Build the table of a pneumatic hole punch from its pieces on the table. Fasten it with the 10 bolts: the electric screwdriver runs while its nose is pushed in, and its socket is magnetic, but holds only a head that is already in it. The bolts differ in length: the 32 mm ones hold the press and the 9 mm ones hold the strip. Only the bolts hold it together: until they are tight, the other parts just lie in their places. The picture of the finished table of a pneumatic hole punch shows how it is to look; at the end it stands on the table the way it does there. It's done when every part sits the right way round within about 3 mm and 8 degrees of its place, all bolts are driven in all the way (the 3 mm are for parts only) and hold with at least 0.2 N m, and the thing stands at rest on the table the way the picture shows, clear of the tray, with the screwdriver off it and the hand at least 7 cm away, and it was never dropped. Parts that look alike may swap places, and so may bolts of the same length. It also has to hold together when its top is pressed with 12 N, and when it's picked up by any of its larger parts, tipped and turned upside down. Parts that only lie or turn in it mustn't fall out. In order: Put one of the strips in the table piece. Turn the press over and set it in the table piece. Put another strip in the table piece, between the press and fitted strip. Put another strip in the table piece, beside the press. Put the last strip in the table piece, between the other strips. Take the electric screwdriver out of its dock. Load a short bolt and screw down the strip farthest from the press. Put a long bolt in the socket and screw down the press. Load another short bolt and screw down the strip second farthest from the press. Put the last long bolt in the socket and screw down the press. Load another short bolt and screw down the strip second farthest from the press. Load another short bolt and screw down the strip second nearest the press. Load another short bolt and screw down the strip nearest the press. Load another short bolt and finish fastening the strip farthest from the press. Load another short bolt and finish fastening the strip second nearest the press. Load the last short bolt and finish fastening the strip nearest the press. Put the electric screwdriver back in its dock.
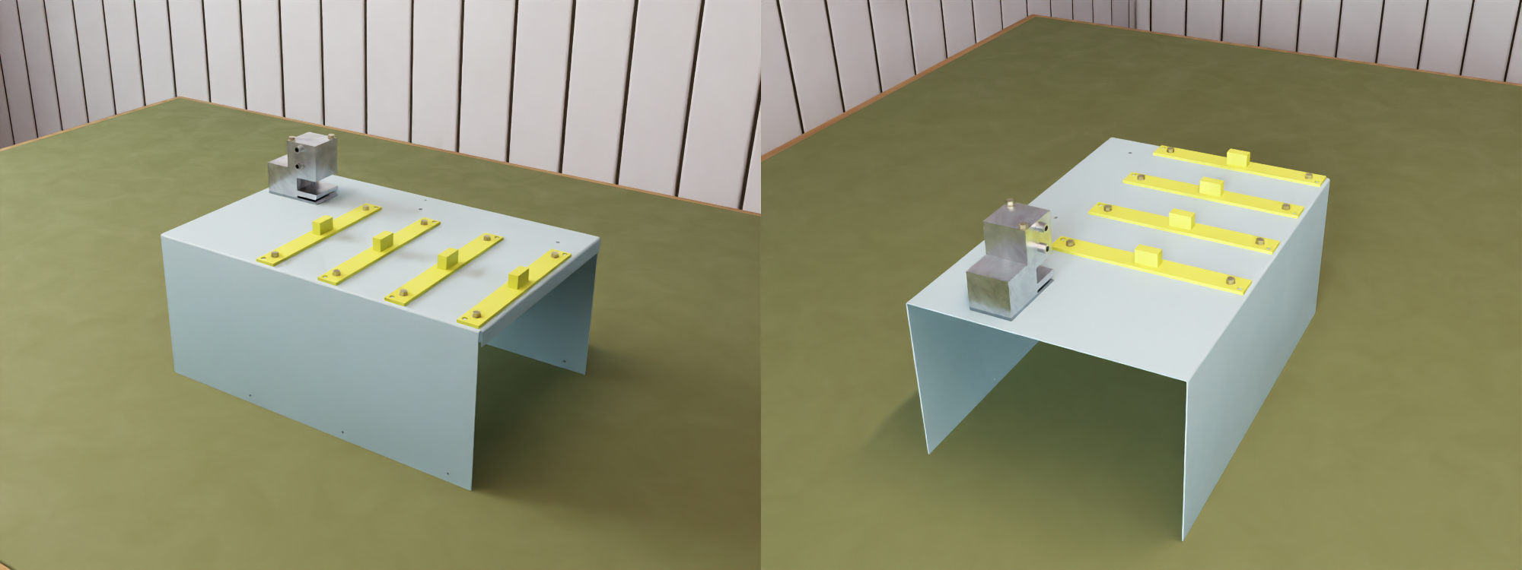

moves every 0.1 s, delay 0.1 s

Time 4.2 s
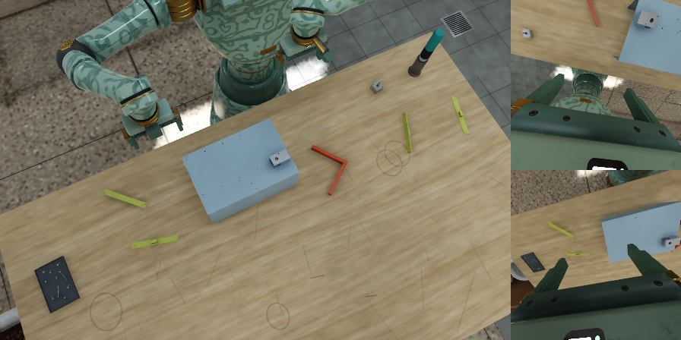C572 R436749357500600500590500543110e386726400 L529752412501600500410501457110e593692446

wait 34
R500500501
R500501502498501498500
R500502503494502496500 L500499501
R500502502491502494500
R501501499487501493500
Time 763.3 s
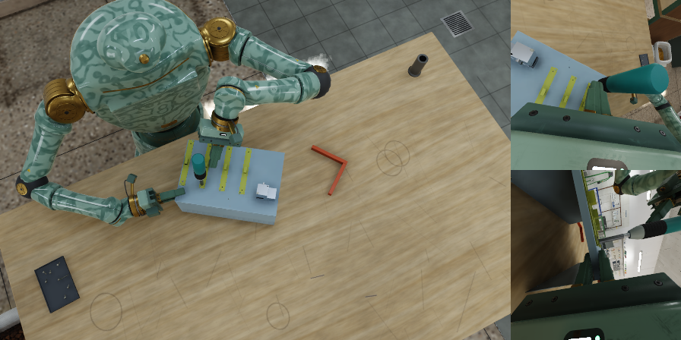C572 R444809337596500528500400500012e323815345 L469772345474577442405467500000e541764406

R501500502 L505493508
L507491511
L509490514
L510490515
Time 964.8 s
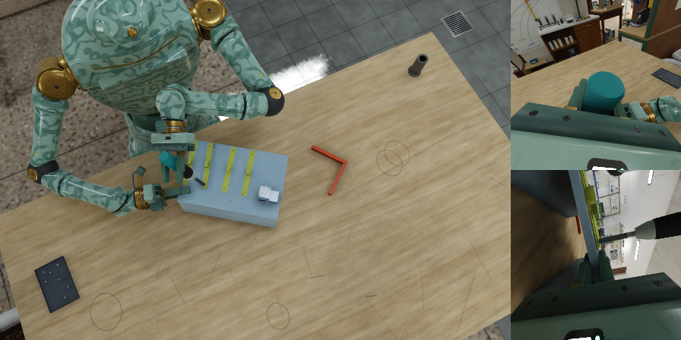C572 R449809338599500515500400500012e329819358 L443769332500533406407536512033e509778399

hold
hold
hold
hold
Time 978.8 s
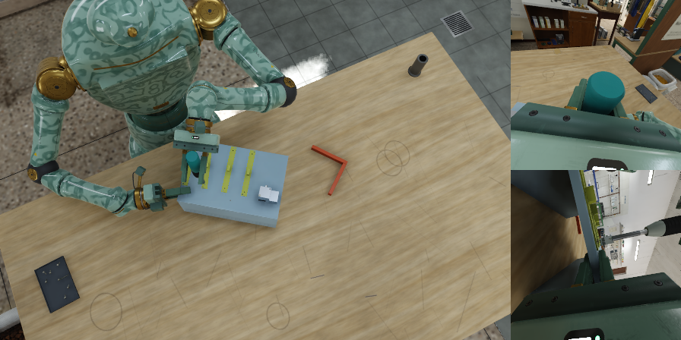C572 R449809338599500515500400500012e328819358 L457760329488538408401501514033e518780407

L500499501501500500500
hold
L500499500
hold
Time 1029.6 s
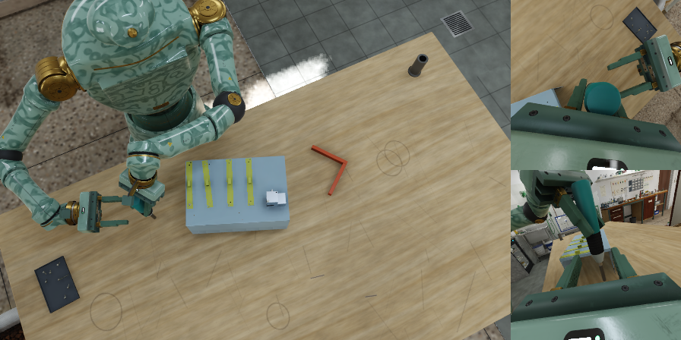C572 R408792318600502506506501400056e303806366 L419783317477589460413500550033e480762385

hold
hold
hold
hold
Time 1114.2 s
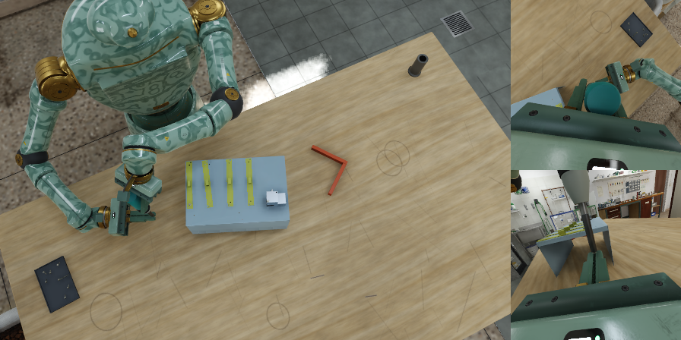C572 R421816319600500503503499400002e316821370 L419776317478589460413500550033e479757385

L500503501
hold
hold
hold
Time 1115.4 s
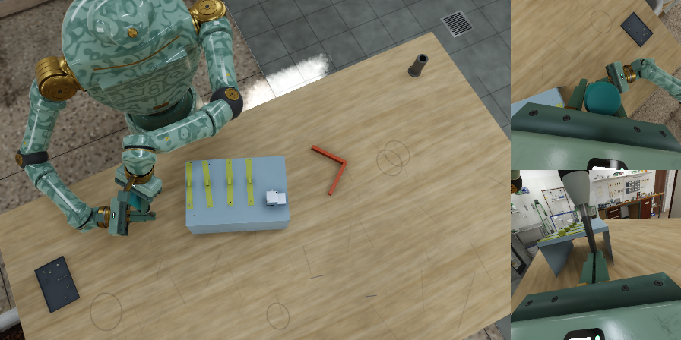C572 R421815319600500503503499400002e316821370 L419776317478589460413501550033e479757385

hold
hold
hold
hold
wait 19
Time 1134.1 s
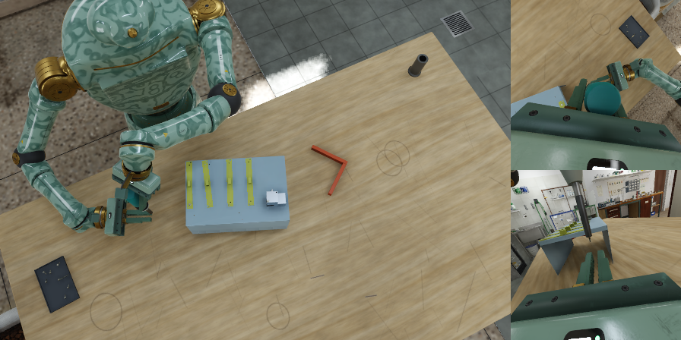C572 R417815319600501503503500400009e314820370 L419768318478589461413500549033e477752386

R477485500500499512505 L522482517500496500500
R478478500499499517500 L532485522500495500500
R479473501499499521500 L539488527500494500500
R480470503499499524503 L542491529500494499500
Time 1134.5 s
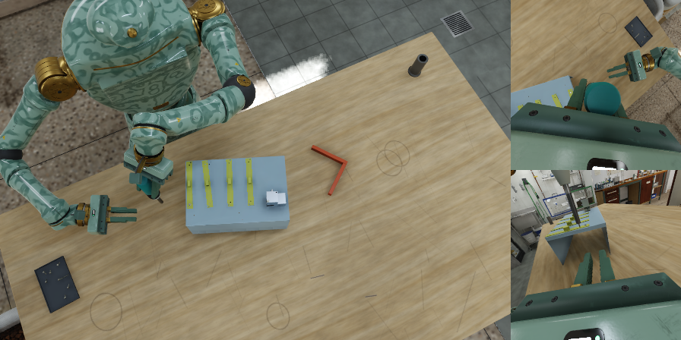C572 R408808319598521503503500400014e303807367 L430762325480589459410500543033e487748389

R479468504499499525506 L542493529501494499500
R478467503500499526500 L541494528501494500500
R478469501500500525500 L540494526500494500500e534498523
R484477500499500519500e506479487 L532494521500494500500
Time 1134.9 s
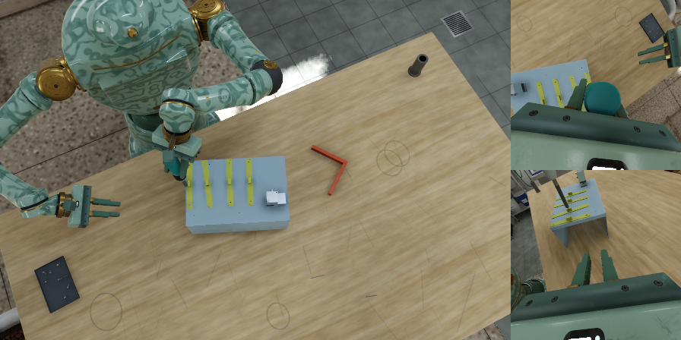C572 R397793320581559503504500400020e297780359 L450759338485589457406500534033e509746401

R490485500500499512500e504482491 L523495516501496500500
R493489501500499509500e502477494 L519495514501497499500
R493490501500499508500e499470497 L519495514500497499500
R493490501500500507500e498469500 L524494519500496500500
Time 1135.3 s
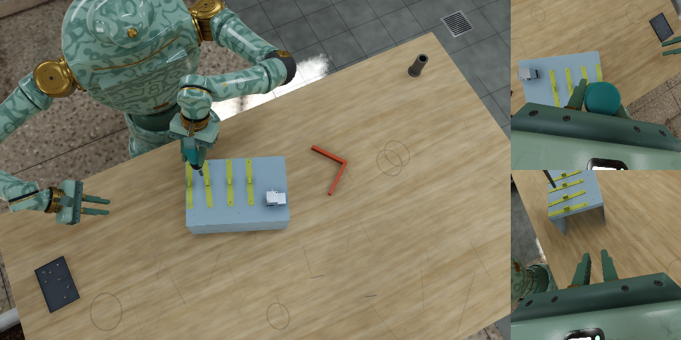C572 R394788320571570504505501400020e298774356 L459758344487589457404501529033e515745406

R493491500500500506500e499474501 L533492525500495500500
R495493500499500505500e500481500 L539489529499494500500
L540490530500493500500
L541492528500493500500
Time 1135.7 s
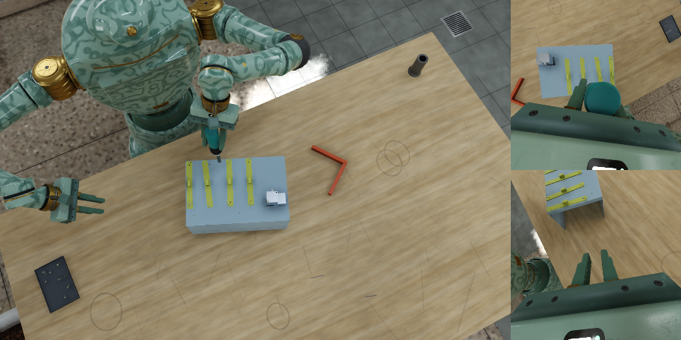C572 R391785319565576503504501400020e297762356 L473755355491589455402501522033e524744417

L540492528500494500500
L541492530500494500500
L542492530499493499500
L542492529499493499500e514507537
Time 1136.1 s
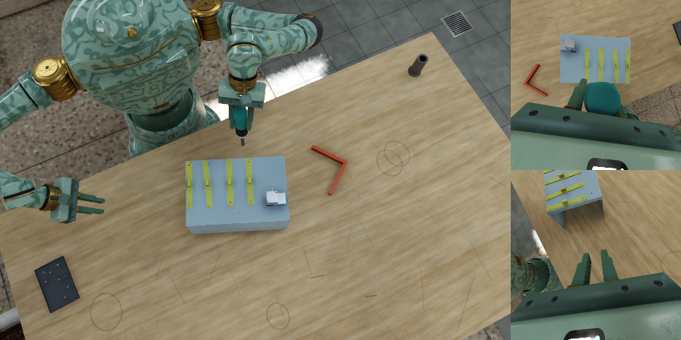C572 R391785319565576503504501400020e297762356 L491752367495589454401501512033e534744434

L540493528500494500500
L537493525500494500500
L532493522499494500500
L525494517499496500500
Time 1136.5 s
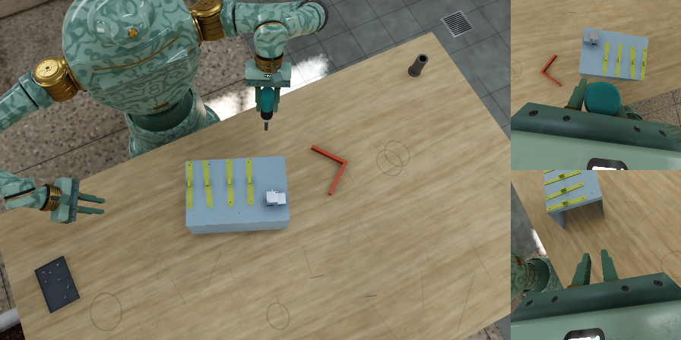C572 R392785319565576503504501400020e297762356 L508750378499588453400501503033e539747450

L517495511500497500500
L509496506
hold
L501498501
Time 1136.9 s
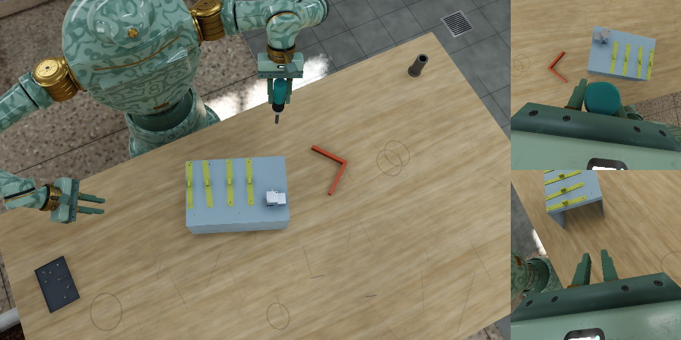C572 R392785319565576503504501400020e297762356 L514749382501588453400501499033e540748456

hold
hold
hold
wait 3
B503500500
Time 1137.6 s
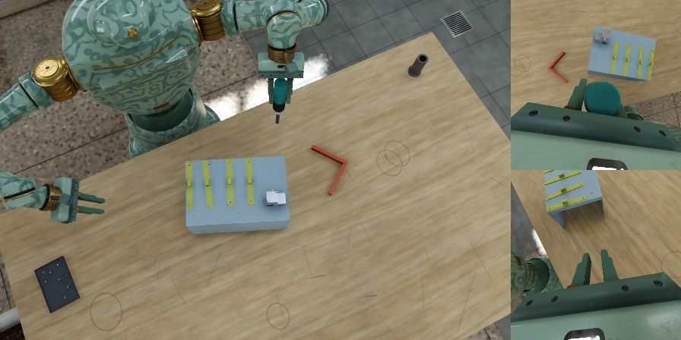C572 R392785319565576503504501400020e297762356 L514749382501588453400501499033e540748456

B508500500
B512500500
B516500500
B519500500
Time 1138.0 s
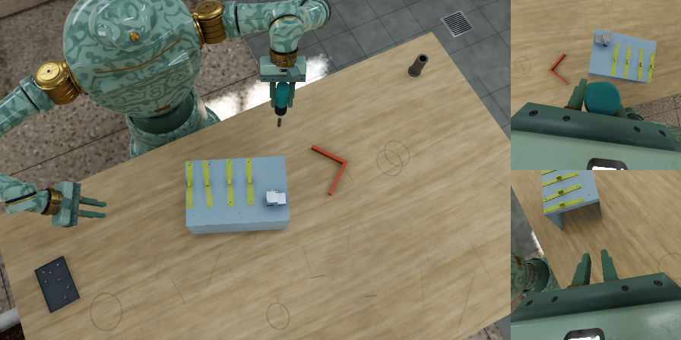C572 R393785316565576503504501400020e299762353 L516749378501588453400501499033e541748454

B521500500
B522500500
B522500500
B520500500
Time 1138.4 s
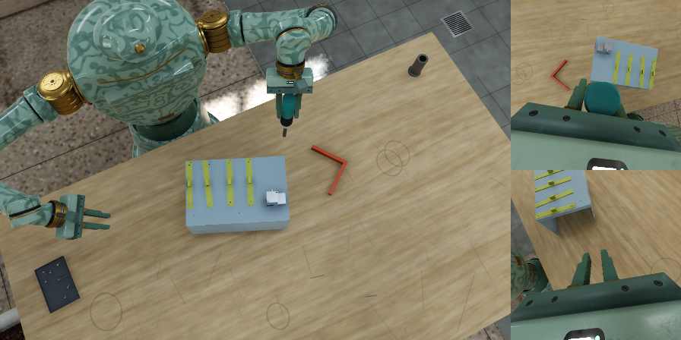C572 R398785306565576503504501400020e303762343 L521749369501588453400501499033e546748443

B517500500
B513500500
B508500500
hold
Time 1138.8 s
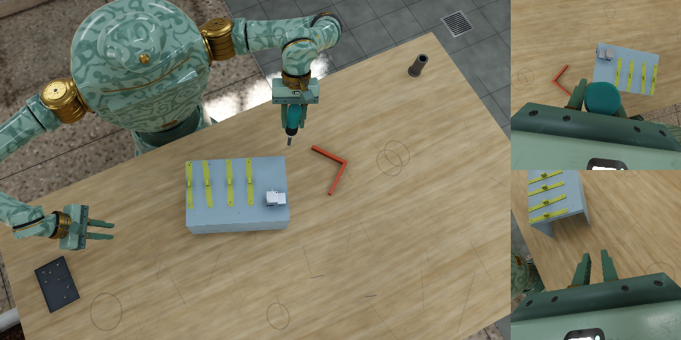C572 R400785301565576503504501400020e306762339 L523749364501588453400501499033e548748439

hold
hold
hold
hold
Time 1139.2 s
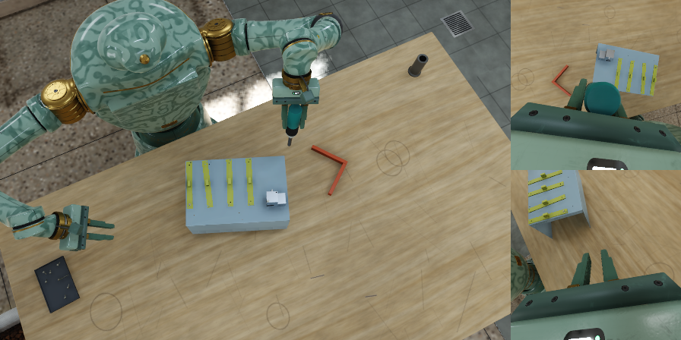C572 R400785301565576503504501400020e306762338 L523748364501588453400501499033e548748438

hold
hold
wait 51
R502500502498498501500
R504500505495494501500
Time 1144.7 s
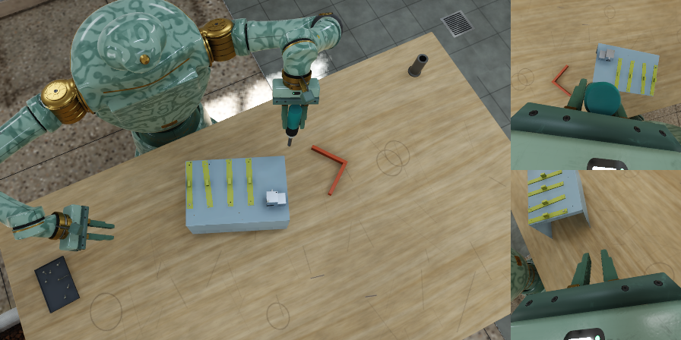C572 R400785301565576503505500400020e306762338 L523748364501588453400501499033e548748438

R508500507492490502500
R512501509489487503500
R515501510487483504500
R516501511485479505500
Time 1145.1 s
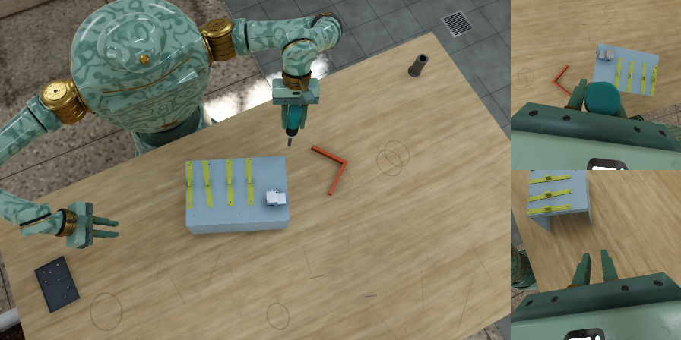C572 R404786304562578503518490402020e308762336 L523748364501588453400501499033e548748438

R516502512484478505500
R516502512484478505500
R516502513485478505500
R517501513486478505505
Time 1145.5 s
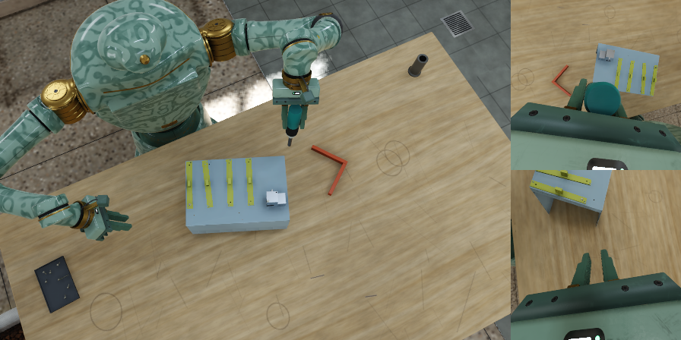C572 R411787308555584503549471418020e315761330 L523748364501588453400501499033e548748438

R518501513486477505500
R518502512487477505500
R518503512487476505500
R518504512488476505503
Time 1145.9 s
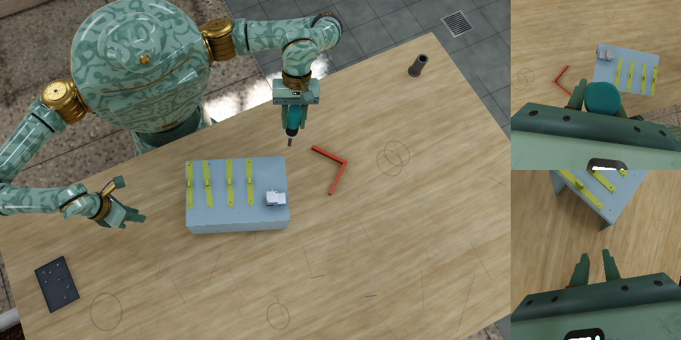C572 R420788314546589503578461451025e327759322 L523748364501588453400501499033e548748438

R517504512489476505500
R517503513489476505504
R517501514489476505500
R516500514490476505504
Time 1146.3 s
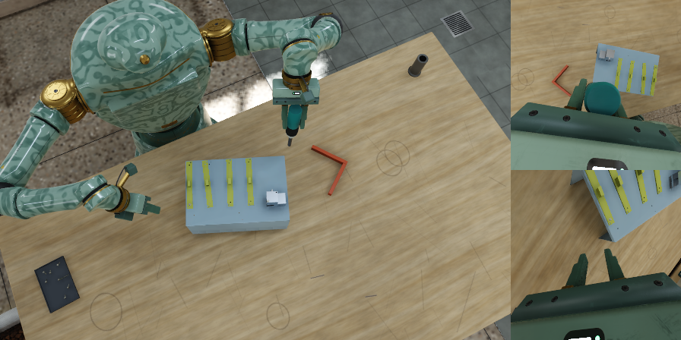C572 R427789319539592503591462485032e335759319 L523749364501588453400501499033e548748438

R515501513491475505500
R516501512491475505503
R517501512491475505500
R517500511492475505503
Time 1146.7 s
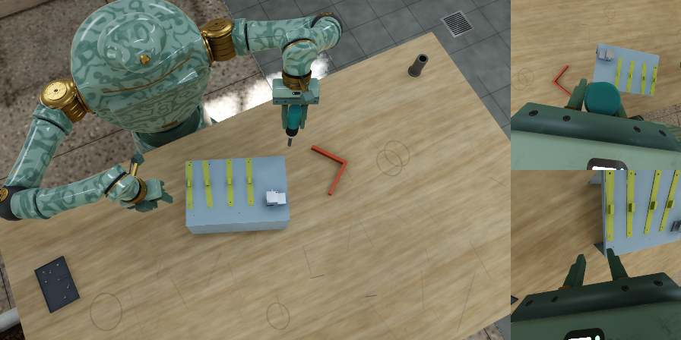C572 R434790324531595503592470525039e348757315 L523748364501588453400501499033e548748438

R517500511493474505500
R517501512493474505500
R517502513494474505500
R518502513494474505500
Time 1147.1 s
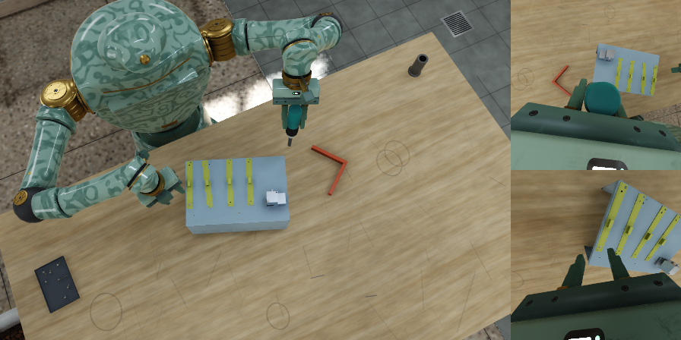C572 R442790329522598502576481562042e361755314 L523749364501588453400501499033e548748438

R518502513495474505500
R517502513495474505505
R516501512496474505500e530503504
R516501512497474505500
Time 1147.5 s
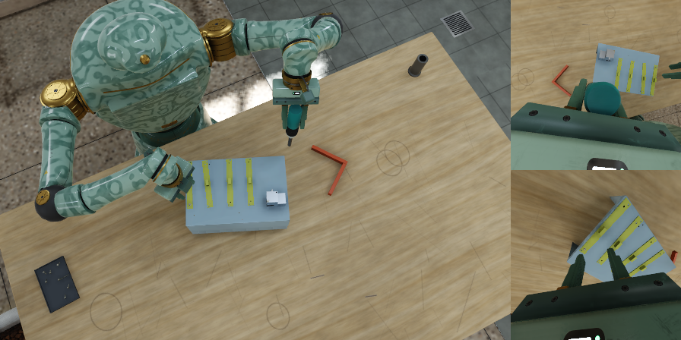C572 R450792335513599501547493588043e374755315 L523749364501588453400501499033e548748438

R517501512497474505497
R516503512497475505500
R515506511498477505500
R513509509499481504500e522511507
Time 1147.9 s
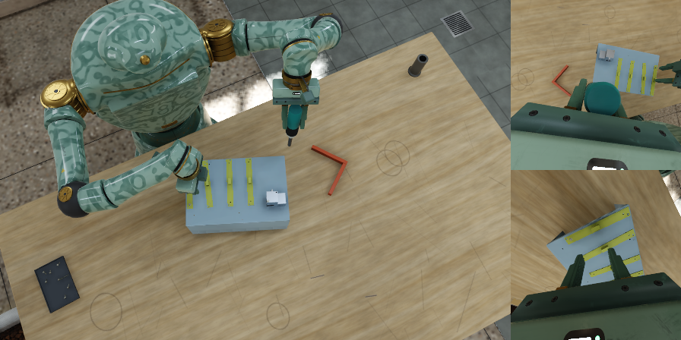C572 R457793340505600501510499599044e387756318 L523748364501588453400501499033e548748438

R509511506499486502500
R504511504499492501500
R501510503
R500508502500499500500
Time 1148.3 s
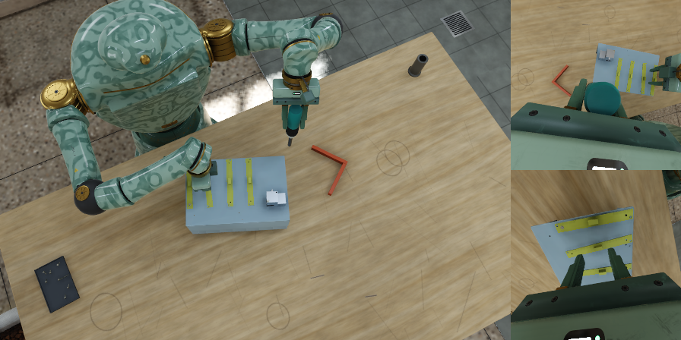C572 R462797343500600500488500599044e394760320 L523749364501588453400501499033e548748438

hold
hold
hold
hold
hold
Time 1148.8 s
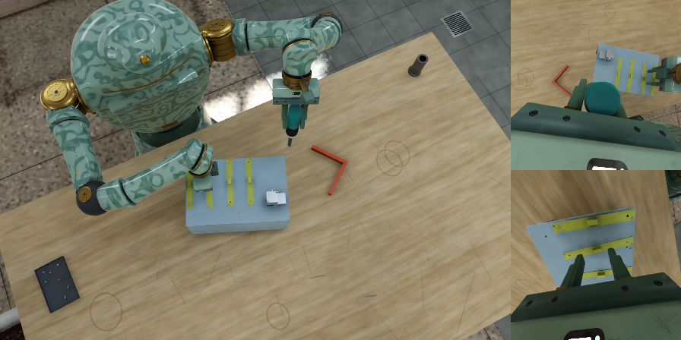C572 R462799343500600500487500599044e395762320 L523749364501588453400501499033e548748438

hold
hold
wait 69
R499500501500500500496
R499501501
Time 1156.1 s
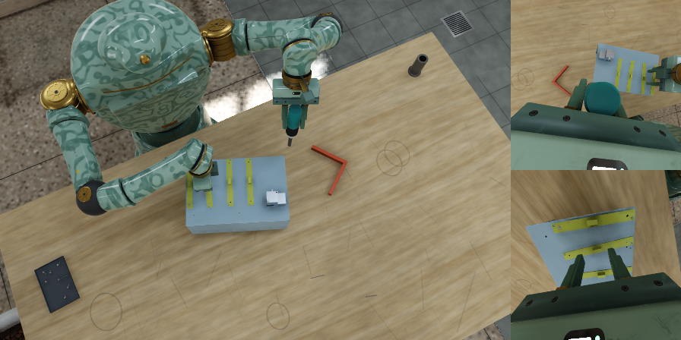C572 R462799343500600500487500599043e395762320 L523749364501588453400501499033e548748438

R500503501500499500492
R500506502
R501509502499498500500
R500509502
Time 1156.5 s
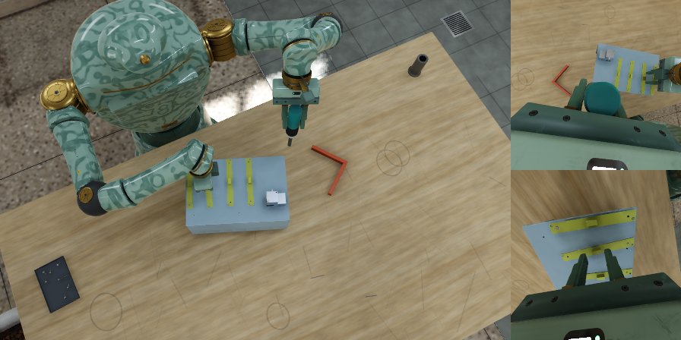C572 R462802343500600500486500599032e395763320 L523749364501588453400501499033e548748438

R499508502
R499507501
R499506500
R499504500
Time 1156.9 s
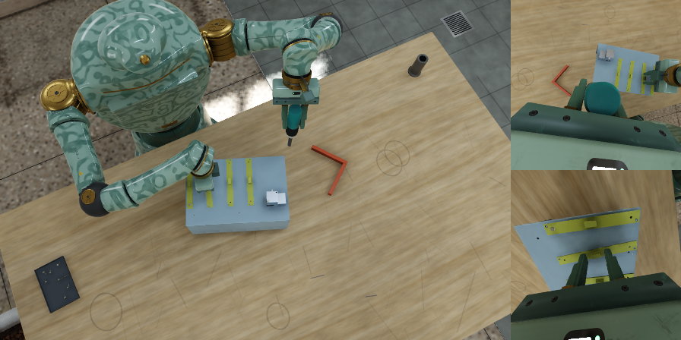C572 R462806344500600499485501599032e395767320 L523749364501588453400501499033e548748438

R499502501
hold
hold
R500500500500500500468
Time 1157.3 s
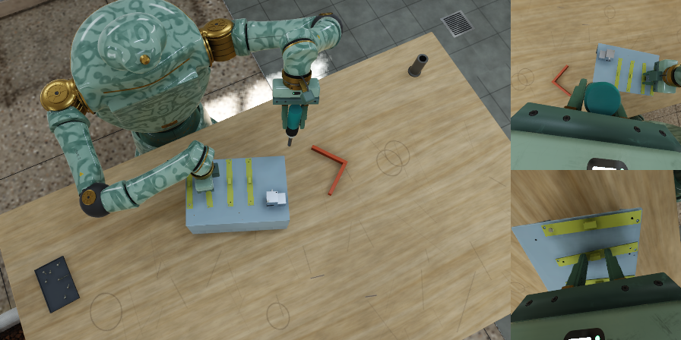C572 R462806344500600499485500599032e395767320 L523749364501588453400501499033e548748438

hold
hold
hold
hold
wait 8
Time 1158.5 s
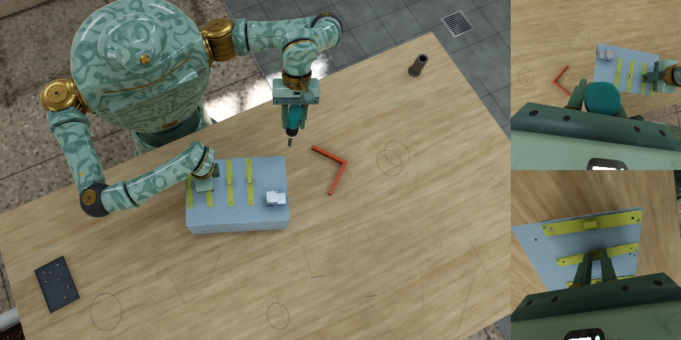C572 R462807344500600500485500599017e395767320 L523749364501588453400501499033e548748438

hold
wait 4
R499498501
R499496501
R500493500
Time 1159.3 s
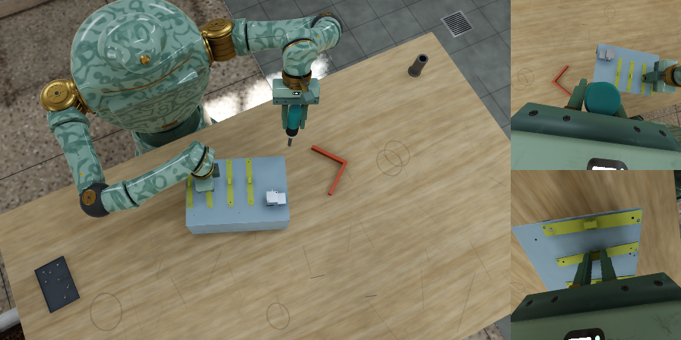C572 R462806344500600500485500599017e395767320 L523749364501588453400501499033e548748438

R501491500500502500500e502497501
R503491501500505500500
R504491501500507500500
R504493501500505500500
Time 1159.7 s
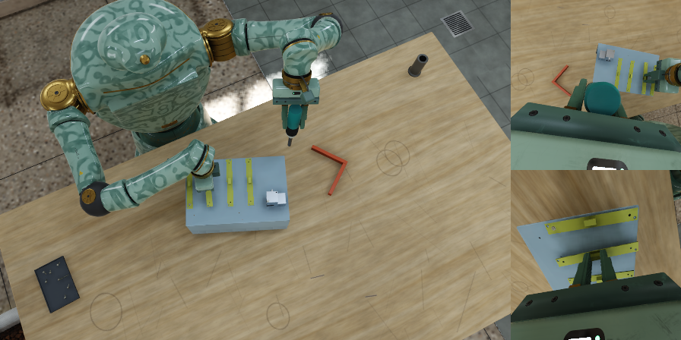C572 R463803344500600500488500599017e396765320 L523749364501588453400501499033e548748438

R502495501500503499500
hold
hold
hold
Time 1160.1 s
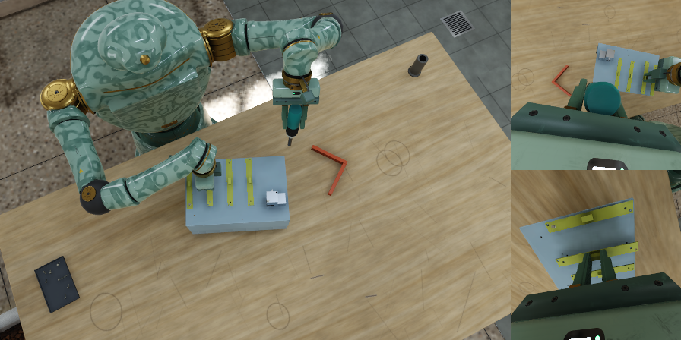C572 R464801344500600500494501600017e396763321 L523749364501588453400501499033e548748438

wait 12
R500500501
R499502501
R499505501
R499508501500501500500
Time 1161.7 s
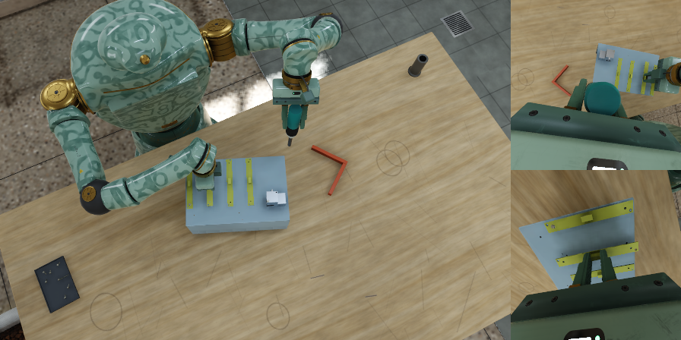C572 R464802344500600500494501600017e396764321 L523749364501588453400501499033e548748438

R500508501
R500507500
R499505500
R498504501
